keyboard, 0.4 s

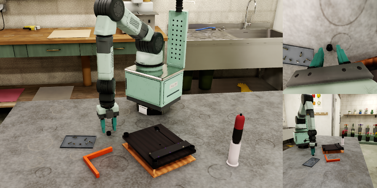R -155 677 1126, 0 100 0, 93 0 36, 42. Camera 712, 0 40 92, 100 0 0

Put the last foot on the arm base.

> f8 s1 x10
